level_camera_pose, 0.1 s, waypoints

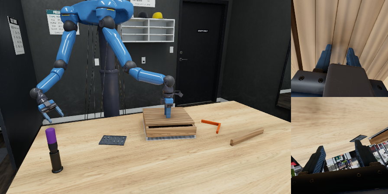R -586 458 1030, 68 64 -37, 63 -23 74, 70. L 142 451 1051, 0 100 0, -8 0 100, 39. Base. Camera 1317, 0 30 95, 100 1 0
R353615508568564463563477574070 L536613513500600500492500600039 B500500500

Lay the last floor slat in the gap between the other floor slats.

R353615508567565464563476574070 L535612513501600500492500600018
